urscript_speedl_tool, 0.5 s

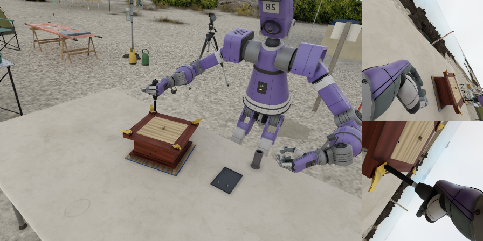R -164 490 1164, -99 11 -3, 4 8 -100, 0, tips 12 51 118, 20 32 117, 7 41 72, -10 38 70. L 436 560 776, -68 16 71, 60 -43 67, 3, tips 17 -34 106, 18 -60 108, 6 -43 74, -10 -40 66. Base. Camera 763, 4 49 87, 100 -7 0

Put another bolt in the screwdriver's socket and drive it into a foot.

speedl(in_tool([0.001, 0.000, 0.001, 0.00, 0.00, 0.00]), a=5) # right
rq_move(255) # right
set_thumb([0.000, 0.000, 0.000]) # right
set_index([0.000, 0.000, 0.000]) # right
set_middle([0.000, 0.000, 0.000]) # right
set_ring([0.000, 0.000, 0.000]) # right
speedl(in_tool([0.000, 0.000, 0.000, 0.00, 0.00, 0.00]), a=5) # left
rq_move(245) # left
set_thumb([0.000, 0.000, 0.000]) # left
set_index([0.000, 0.000, 0.000]) # left
set_middle([0.000, 0.000, 0.000]) # left
set_ring([0.000, 0.000, 0.000]) # left
set_base([0.000, 0.000, 0.000])
